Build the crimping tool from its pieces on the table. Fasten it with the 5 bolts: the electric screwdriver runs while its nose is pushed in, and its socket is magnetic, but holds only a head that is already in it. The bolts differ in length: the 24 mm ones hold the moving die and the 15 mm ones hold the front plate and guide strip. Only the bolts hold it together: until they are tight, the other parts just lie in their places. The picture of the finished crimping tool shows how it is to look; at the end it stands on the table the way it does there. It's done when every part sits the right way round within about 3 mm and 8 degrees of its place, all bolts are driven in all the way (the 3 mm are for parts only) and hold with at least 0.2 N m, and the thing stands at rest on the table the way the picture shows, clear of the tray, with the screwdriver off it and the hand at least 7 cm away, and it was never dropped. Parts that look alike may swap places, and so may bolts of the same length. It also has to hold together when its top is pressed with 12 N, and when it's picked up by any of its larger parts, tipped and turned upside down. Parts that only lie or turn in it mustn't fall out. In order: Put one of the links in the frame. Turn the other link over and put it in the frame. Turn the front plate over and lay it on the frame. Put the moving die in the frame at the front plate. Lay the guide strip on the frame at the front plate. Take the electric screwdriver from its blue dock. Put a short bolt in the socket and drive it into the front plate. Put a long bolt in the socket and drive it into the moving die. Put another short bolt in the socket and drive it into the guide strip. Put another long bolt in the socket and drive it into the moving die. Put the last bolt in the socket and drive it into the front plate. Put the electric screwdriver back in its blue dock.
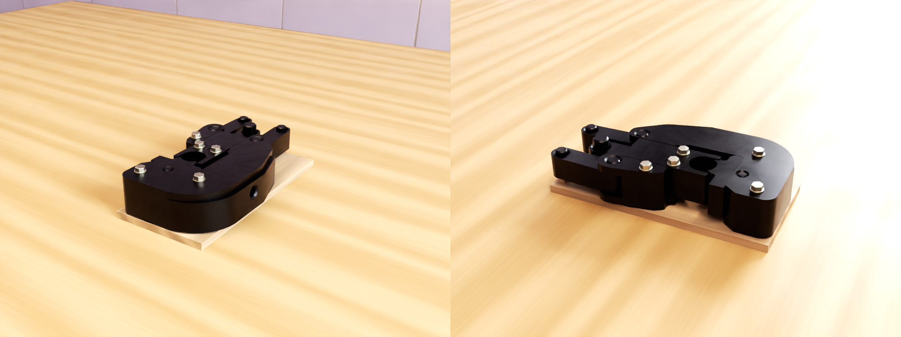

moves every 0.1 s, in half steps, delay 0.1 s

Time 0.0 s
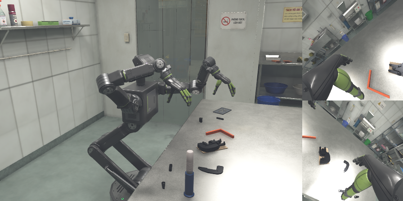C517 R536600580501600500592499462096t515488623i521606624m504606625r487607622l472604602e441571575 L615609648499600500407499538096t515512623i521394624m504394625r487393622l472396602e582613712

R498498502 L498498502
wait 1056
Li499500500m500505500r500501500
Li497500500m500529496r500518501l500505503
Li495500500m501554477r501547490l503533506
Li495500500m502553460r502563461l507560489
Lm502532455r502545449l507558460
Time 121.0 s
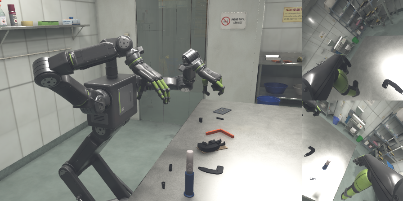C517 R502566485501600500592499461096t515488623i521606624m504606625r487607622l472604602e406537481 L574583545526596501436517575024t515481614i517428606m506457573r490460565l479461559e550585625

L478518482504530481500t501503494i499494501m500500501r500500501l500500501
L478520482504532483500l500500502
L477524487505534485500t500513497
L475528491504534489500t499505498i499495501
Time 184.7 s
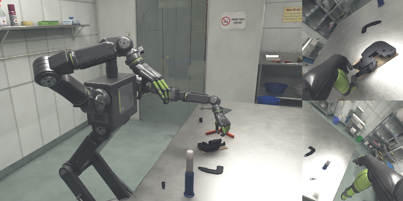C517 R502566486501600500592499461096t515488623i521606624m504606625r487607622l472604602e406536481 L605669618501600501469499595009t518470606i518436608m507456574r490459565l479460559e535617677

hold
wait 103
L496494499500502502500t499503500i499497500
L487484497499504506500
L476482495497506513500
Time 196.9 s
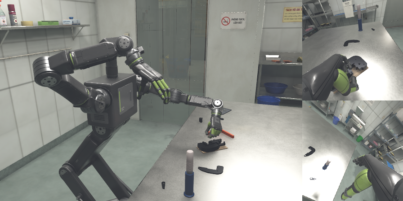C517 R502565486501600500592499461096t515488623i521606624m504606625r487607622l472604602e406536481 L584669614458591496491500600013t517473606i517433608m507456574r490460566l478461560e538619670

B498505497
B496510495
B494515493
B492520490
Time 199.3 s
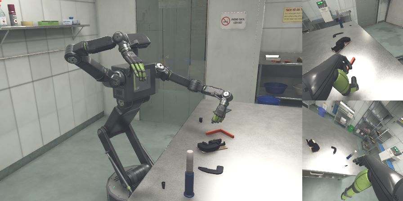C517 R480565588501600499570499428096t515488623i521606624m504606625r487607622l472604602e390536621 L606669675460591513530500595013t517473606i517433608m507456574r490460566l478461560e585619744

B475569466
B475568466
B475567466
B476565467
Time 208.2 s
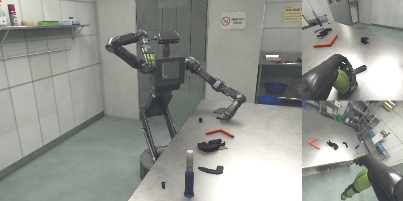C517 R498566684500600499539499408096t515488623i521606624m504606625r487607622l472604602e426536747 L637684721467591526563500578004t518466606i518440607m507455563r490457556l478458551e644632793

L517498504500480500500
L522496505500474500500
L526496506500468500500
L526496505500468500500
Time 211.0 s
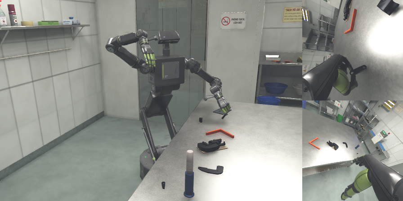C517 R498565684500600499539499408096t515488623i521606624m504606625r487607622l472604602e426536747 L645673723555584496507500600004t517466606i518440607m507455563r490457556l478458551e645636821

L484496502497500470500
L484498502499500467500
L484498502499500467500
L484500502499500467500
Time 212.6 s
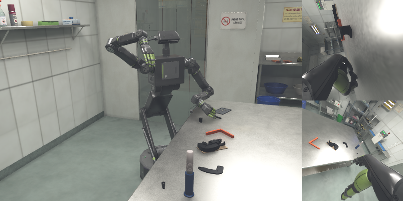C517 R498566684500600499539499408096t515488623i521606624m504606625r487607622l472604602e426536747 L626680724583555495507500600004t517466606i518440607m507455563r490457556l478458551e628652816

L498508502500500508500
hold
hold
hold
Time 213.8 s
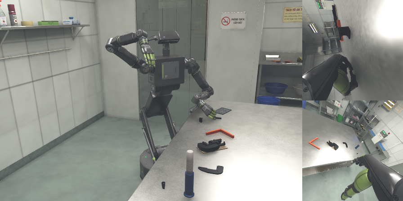C517 R497565684500600499539499408096t515488623i521606624m504606625r487607622l472604602e426536747 L625682724580559495507500600007t518468606i518438607m507455563r490457556l478458551e628652816

Lt499509501i499492500m500502507r500502506l501502505
Lm500501508r500501505l500502504
Lt500502499m500500506r500500503l501502506
Lt500500499m500500505r500499504
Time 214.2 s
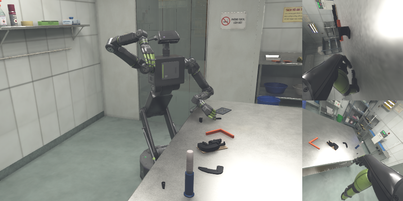C517 R498565684500600499539499408096t515488623i521606624m504606625r487607622l472604602e426536747 L625683724580559495507500600020t517478607i517429607m507457570r490459561l478460555e628652816

Ll501501504
hold
L498498502r500500502l500500501
L490492502r500501501
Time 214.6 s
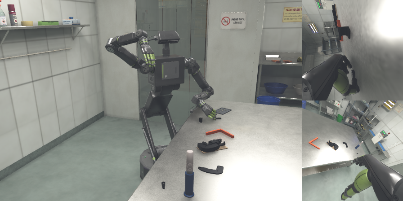C517 R498565684500600499539499408096t515488623i521606624m504606625r487607622l472604602e426536747 L625683724580559495507500600020t517477606i517429607m507457574r490459564l479461559e628652816

L482486502r500501501
L474480504r500501501e493504487
L472478504
L482484502
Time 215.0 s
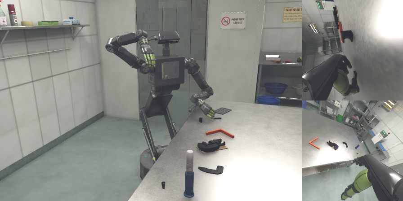C517 R497565684500600499539499408096t515488623i521606624m504606625r487607622l472604602e426536747 L621680725580559495507500600020t517477606i517429607m507457574r490460566l479461559e626653814

hold
hold
hold
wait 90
L500490502t500499500i500501500
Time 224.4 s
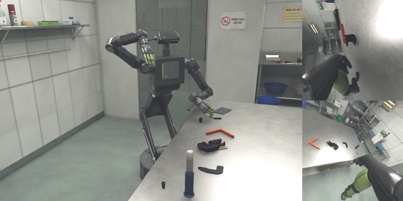C517 R497566684500600499539499408096t515488623i521606624m504606625r487607622l472604602e426536747 L619678725580559495507500600020t517477606i517429607m507457574r490460566l479461559e626653814

L500474502500500502500t500496499i500503499m500500499r500500499l500500499
L506460501500500508500t501494498i501506498m500500497r500500497l501500498
L514456499502498520500t501492498i501507498l501500497
L518464500502498528500i501506499m500500497r500500497
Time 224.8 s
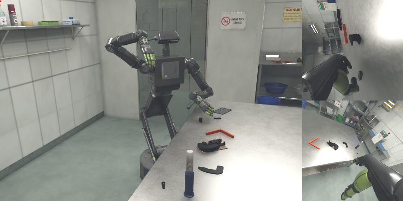C517 R497566684500600499539499408096t515488623i521606624m504606625r487607622l472604602e426536747 L620673725578563495507500600013t517473605i518433606m507457572r490460564l479461558e628651813

L522476499501500533500t500495499i500504499m500500497r500500497l501500497
L522486499502500534500t500496500i500503500m500500497r500500497
L523490501502500534500t499505502i499496502m500500504r500500502l500500502
L523492501502498534500t500506502r500501503
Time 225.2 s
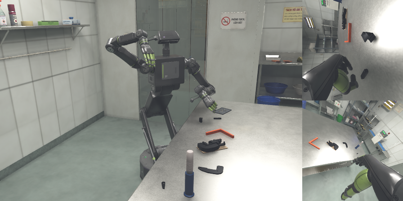C517 R498566684500600499539499408096t515488623i521606624m504606625r487607622l472604602e426536747 L623669725563578496506500600005t518467604i518438605m507457569r490460561l480461555e632649814

L523494501502498534500i499495502
L522494499504500536500r500500502l500500502
L522494499504500536500
L522494499502498534500
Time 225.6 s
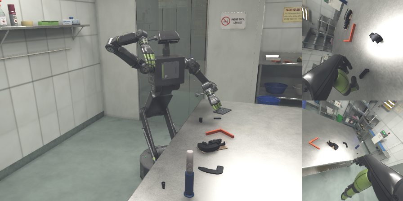C517 R498565684500600499539499408096t515488623i521606624m504606625r487607622l472604602e426536747 L627668725537593498506499600013t518473606i517433608m507457574r490461565l479461558e638644818

L523496501502498534500r500499501l500500501
L523496501502500534500
L523494501501500533500
L516496500502498526500
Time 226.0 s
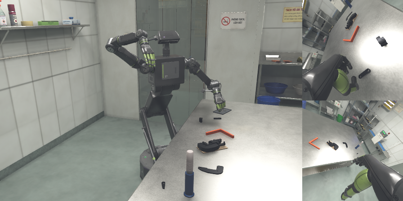C517 R498565684500600499539499408096t515488623i521606624m504606625r487607622l472604602e426536747 L631667724516599500505499600013t518473606i517433608m507457574r491460566l479461559e640641820

L512498499500498520500
L508498500501500512500
hold
hold
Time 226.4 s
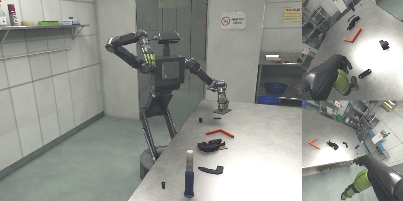C517 R498565684500600499539499408096t515488623i521606624m504606625r487607622l472604602e426536747 L633667724500600501505499600013t518473606i517433608m507457574r491460566l479461560e642639821

hold
hold
hold
hold
hold
hold
hold
L500498500
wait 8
L500510500
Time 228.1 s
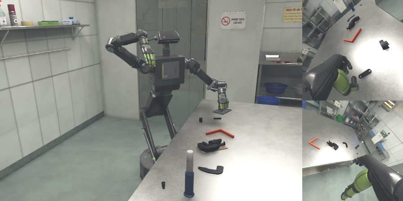C517 R498565684500600499539499408096t515488623i521606624m504606625r487607622l472604602e426536747 L633667724500600501505499600013t518473606i517433608m507457574r491460566l479461560e642639820

L500526500
L500544500498498502500
L500556502
L500552502
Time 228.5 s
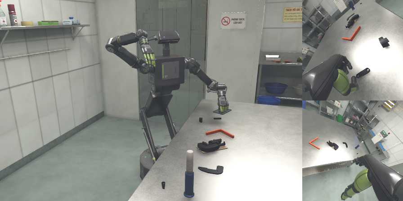C517 R498565684500600499539499408096t515488623i521606624m504606625r487607622l472604602e426536747 L633674724499600500504500600013t518473606i517433608m507457574r491460566l479461560e640641821

L498540502
L498528502
L498520502
L500512500
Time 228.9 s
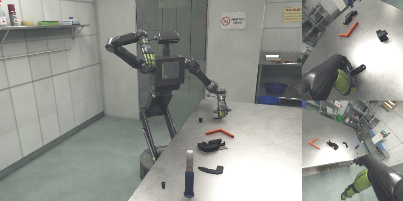C517 R498565684500600499539499408096t515488623i521606624m504606625r487607622l472604602e426536747 L633683724499600500504500600013t518473606i517433608m507457574r491460566l479461560e637644823

L500504500
hold
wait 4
L500500500
L500502500
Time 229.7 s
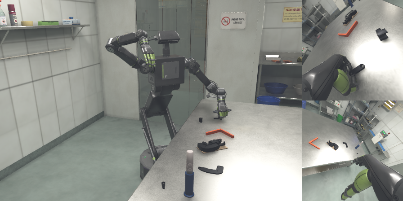C517 R498565684500600499539499408096t515488623i521606624m504606625r487607622l472604602e426536747 L633684724499600500504500600013t518473606i517433608m507457574r491460566l479461560e637644823

L500504500
L500504502
L498504502
Lt500496500i501504500
L498504502
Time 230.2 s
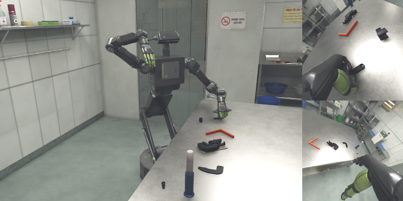C517 R498565684500600499539499408096t515488623i521606624m504606625r487607622l472604602e426536747 L633684724499600500504500600013t518473606i517433607m507457574r491460566l479461560e637644823

hold
Lt500497501i500504501
Li500504501
Li500504501
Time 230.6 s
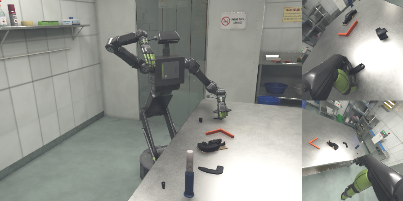C517 R498565684500600499539499408096t515488623i521606624m504606625r487607622l472604602e426536747 L633684724499600500504500600008t517470606i518437607m507457574r491460566l479461560e637644823

Lt500497500i500505500
Lt500497500i500505500
Lt500500499i500501499
Lt501497498i501504498m500500499r500500499l500499499
Lt501494496i501507496m500500497r500500497l500500497
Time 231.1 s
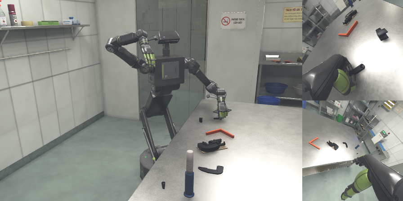C517 R498565684500600499539499408096t515488623i521606624m504606625r487607622l472604602e426536747 L633684724499600500504500600005t517468606i518440608m507457574r491460566l479461560e637644823

Lt501492497l501500497
Lt501492497i502508497m500500497r500500497l501500497
Lm500500497r499500497l501499497
Lm500500497
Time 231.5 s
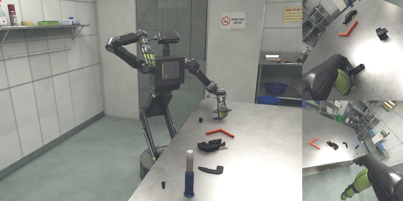C517 R498565684500600499539499408096t515488623i521606624m504606625r487607622l472604602e426536747 L633684724499600500504500600004t518467606i519441607m507457570r490460562l480461556e637644823

Li501509496m500500497r500500497l500500498e519480502
Lm500500497r500499497l500500498
L499502504m500500497l500500498
L501494504m500500497r500499497l500499498
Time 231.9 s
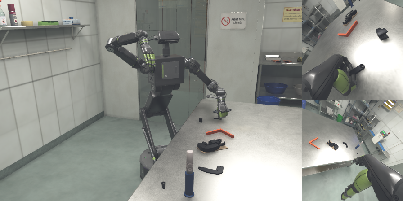C517 R498565684500600499539499408096t515488623i521606624m504606625r487607622l472604602e426536747 L633684724499600500504500600004t518467606i519441608m507457566r490459558l479460553e639641824

L501484504
L500472502t500492496m500499498r500499498l500499499
L500466500l500499499
L500466500m500499499r499499499
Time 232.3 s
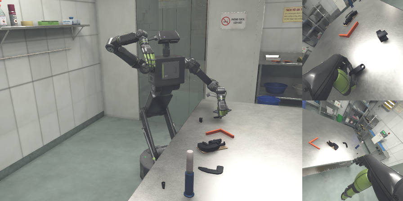C517 R498565684500600499539499408096t515488623i521606624m504606625r487607622l472604602e426536747 L633680724499600500504500600004t518467606i519441608m507456563r490458556l478459551e641640824

L500474500m500499499r499499499
L500486500
hold
Lr500499500
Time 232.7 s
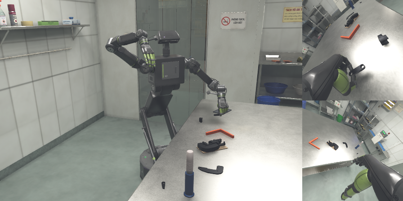C517 R498565684500600499539499408096t515488623i521606624m504606625r487607622l472604602e426536747 L633676724499600500504500600004t518467606i519441608m507455563r490457556l478459551e642639823

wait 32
L500496502
L500488500
L500478498
L502470489500498500500
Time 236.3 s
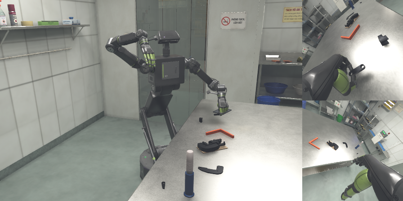C517 R498565684500600499539499408096t515488623i521606624m504606625r487607622l472604602e426536747 L633674724499600500504500600004t518467606i519441608m507455563r490457556l478459551e642638823

L503464477500496500500
L502468452498490500500
L502478428498484500500
L501484414498482500500
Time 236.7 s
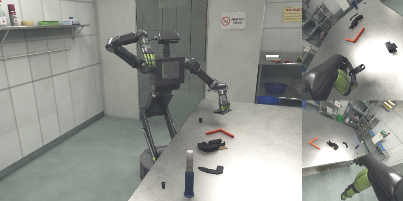C517 R498565684500600499539499408096t515488623i521606624m504606625r487607622l472604602e426536747 L634669717499600499498501600004t518467606i519441608m507455563r490457556l478459551e642639816

L500484410498482500500
L498486406496480501500
L499490406496480501500
L501492403496480499500
